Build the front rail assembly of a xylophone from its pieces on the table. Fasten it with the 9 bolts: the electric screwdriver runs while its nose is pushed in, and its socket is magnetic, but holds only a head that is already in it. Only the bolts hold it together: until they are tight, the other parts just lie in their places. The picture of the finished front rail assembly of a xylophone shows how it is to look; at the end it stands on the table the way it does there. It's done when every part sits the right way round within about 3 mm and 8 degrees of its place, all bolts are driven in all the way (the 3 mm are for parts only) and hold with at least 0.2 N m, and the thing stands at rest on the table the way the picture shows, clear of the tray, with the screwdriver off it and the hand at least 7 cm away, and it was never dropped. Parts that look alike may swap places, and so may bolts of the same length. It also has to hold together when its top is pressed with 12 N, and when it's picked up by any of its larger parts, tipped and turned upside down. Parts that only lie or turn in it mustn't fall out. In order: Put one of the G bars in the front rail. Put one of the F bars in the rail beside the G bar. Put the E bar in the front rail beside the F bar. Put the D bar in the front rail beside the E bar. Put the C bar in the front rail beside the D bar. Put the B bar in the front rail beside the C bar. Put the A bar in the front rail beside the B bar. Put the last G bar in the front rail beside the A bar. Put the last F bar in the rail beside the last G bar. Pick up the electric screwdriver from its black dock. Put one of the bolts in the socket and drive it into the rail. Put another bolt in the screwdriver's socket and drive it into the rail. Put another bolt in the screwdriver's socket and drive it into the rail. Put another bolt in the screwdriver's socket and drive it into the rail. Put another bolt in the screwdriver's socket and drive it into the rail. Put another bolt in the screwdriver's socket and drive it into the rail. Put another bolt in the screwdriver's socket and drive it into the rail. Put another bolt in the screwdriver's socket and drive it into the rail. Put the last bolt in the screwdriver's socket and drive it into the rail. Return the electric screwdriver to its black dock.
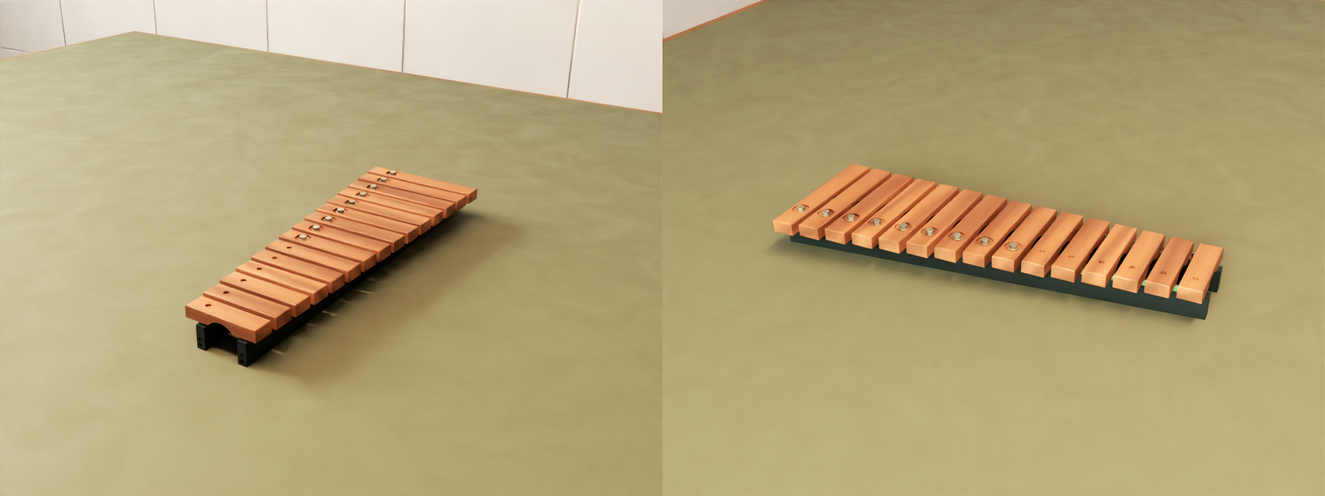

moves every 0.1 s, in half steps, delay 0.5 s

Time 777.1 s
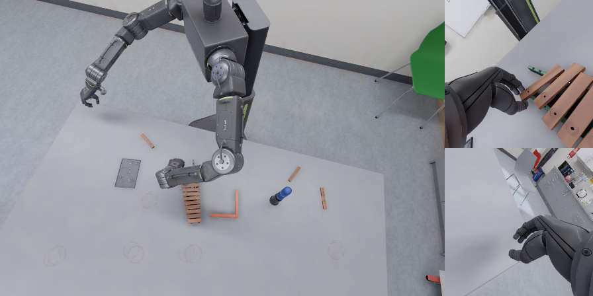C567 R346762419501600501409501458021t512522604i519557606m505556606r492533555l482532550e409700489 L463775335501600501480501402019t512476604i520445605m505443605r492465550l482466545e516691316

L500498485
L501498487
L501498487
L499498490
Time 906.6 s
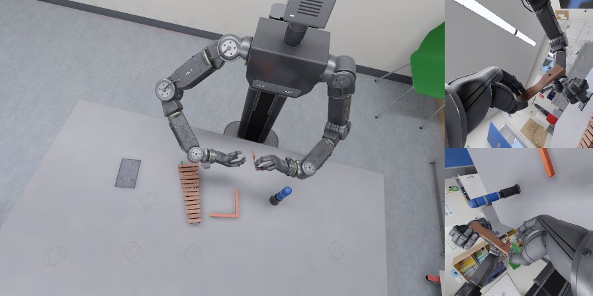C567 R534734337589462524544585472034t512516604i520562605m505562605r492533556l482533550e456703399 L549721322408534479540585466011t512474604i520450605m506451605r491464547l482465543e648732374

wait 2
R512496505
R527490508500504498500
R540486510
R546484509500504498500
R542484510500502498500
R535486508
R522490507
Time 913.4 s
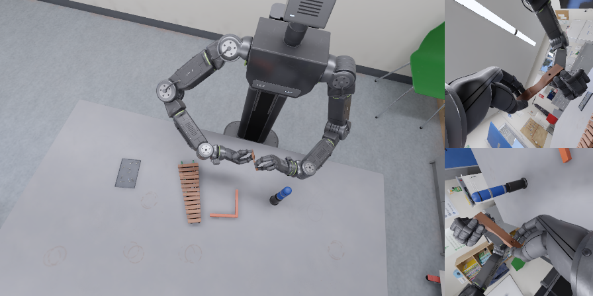C567 R544730339589461522545585470012t513528604i519552605m505552604r492536547l482536543e457704399 L549721322408534479540585466011t512475605i520450605m505451605r491464547l482465543e648732374

Lt500501500i500499500m500499500
Ri499494498 Lt500501500i499499500m500498500
Lt500502500i500498500
Lt500502500i500497500m500497500
Lt500504500i500494500m500494500r500500501l500501501
Lt500502500r500501503l500501503
Lr501503504l500502505
Lt500499500r500501505
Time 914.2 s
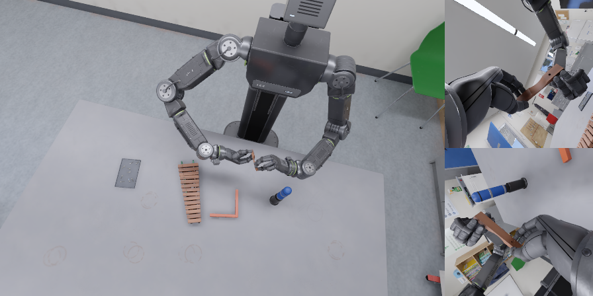C567 R544730339589461522545585470012t513528604i519552605m505552604r492536547l482536543e457704399 L549721322408534479540585466015t512477605i520449606m505449606r491464547l482465543e648732374

Ll500500503
Lr500500503l500500501
Lt500503500i500497500m500497500r500500502l501500501
L505498503t500504500i500496500m500495500r500500502l501500501
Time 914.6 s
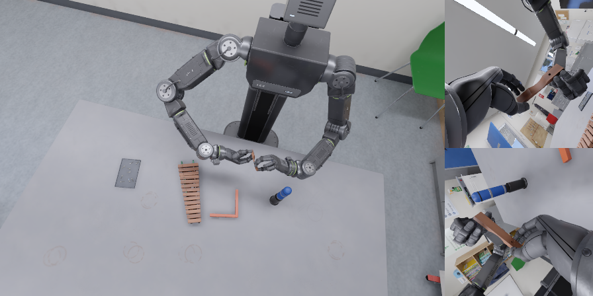C567 R544730339589461522545585470012t513528604i519552605m505552604r492536547l482536543e457704399 L549721322408534479540585466024t512480605i520443606m505443606r491465549l482466544e648732374

L512494505r500500502
R500500502 L527488508l500500502
R496502509499500502500 L540482510
R483504523494498508500 L548480510l500500501
R471506539487496516500 L542482512
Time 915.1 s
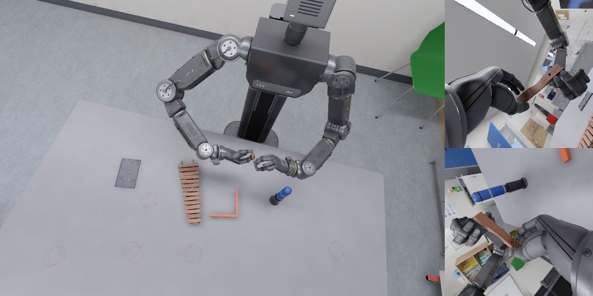C567 R544730339589461522545585470012t513528604i519552605m505552604r492536547l482536543e457704399 L549721322408534479540585466024t512479605i520442606m505442606r492466554l482467548e648732374

R458506552481492523500 L527488508
R450504562477488531500 L512494505
R445502566474486534500e458436546
R444504564474486536500
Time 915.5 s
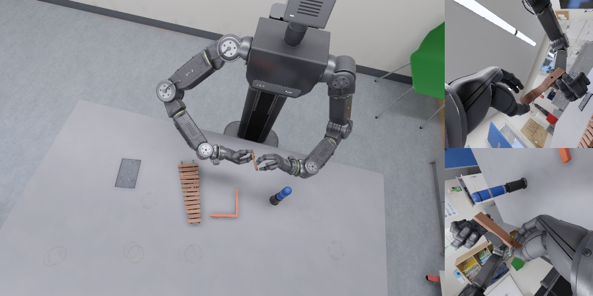C567 R544730340589461522544585470012t513528604i519552605m505552604r492536547l482536543e457704399 L552720323408534479540585466032t512483605i520439606m505438606r492466556l482467550e651731376

R446504561474488536500
R447504557474488536500
R444504554472486536500
R445506549472486536500
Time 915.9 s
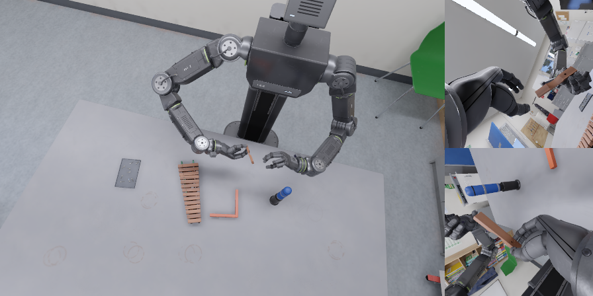C567 R537732347592474528535586464012t513528604i519552605m505552604r492536547l482536543e451698405 L558717324408534479540585466032t512483605i520439606m505438606r492466556l482467550e655729378

R444508545474486536500
R444510539474486536500
R441512534474486536500
R439514528474488536500
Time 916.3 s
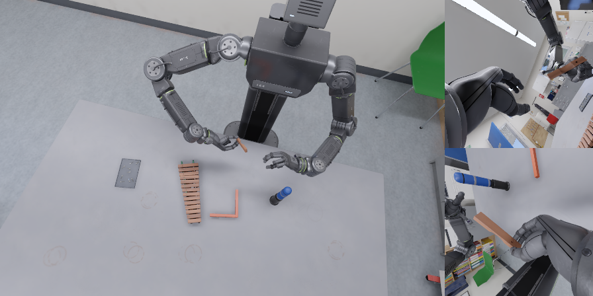C567 R528733358593500537519585452012t513528604i519552605m505552604r492536547l482536543e445687414 L558717324408534479540585466032t512483605i520439606m505438606r492466556l482467550e655729378

R436518523474488536500
R434520517474488536500
R433522511472486536500
R433524503472488536500
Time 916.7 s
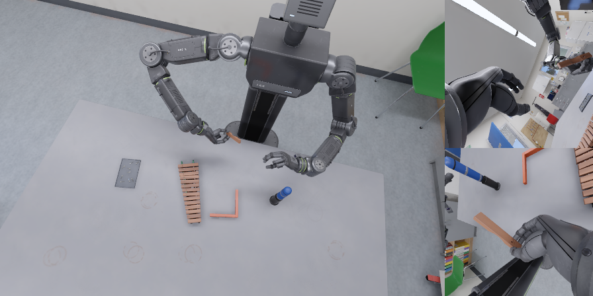C567 R517736366587525542506579439012t513528604i519552605m505552604r492536547l482536543e442678423 L558717324408534479540585466032t512483605i520439606m505438606r492466556l482467550e655729378

R433528497474488536500
R433532490474488536500
R430534485474488536500
R429536479472488536500
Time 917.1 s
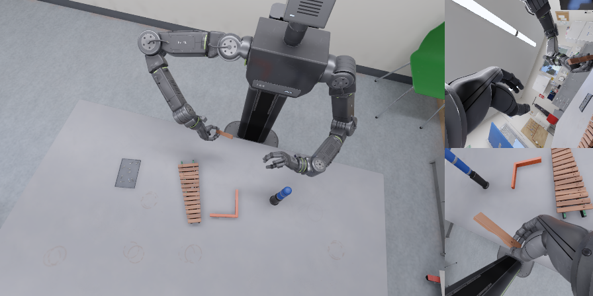C567 R506740370576550542495569428012t513528604i519552605m505552604r492536547l482536543e442671430 L558717324408534479540585466032t512483605i520439606m505438606r492466556l482467550e655729378

R427538473473488538500
R426540469473488538500
R425542464473488538500
R424544460472488536500
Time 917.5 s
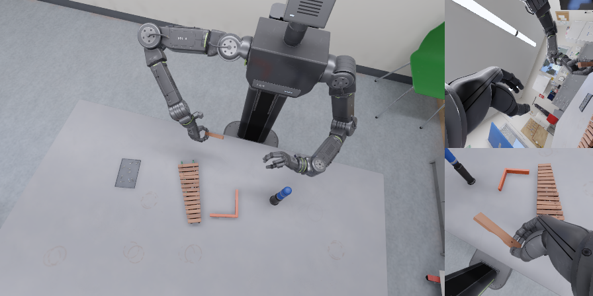C567 R493745369561570537488554417012t513528604i519552605m505552604r492536547l482536543e442667434 L558717324408534479540585466032t512483605i520439606m505438606r492466556l482467550e655729378

R423544456472488536500
R422546452472488536500
R423548450472490536500
R428546452474490534500
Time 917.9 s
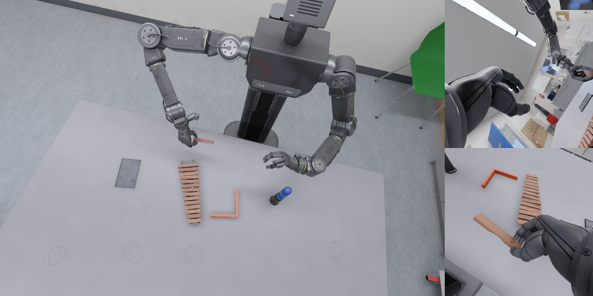C567 R480753365541587528484537408012t513528604i519552605m505552604r492536547l482536543e442667434 L558717324408534479540585466032t512483605i520439606m505438606r492466556l482467550e655729378

R440540460478492528500
R458530472485494522500t500511496
R477516483491496513500
hold
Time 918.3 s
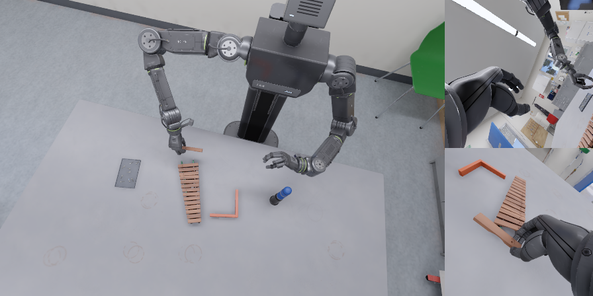C567 R466761357520597515486519403012t513528604i519552605m505552604r492536547l482536543e442671432 L558717324408534479540585466032t512483605i520439606m505438606r492466556l482467550e655729378

R500500498m500495499
hold
hold
Rm500495498
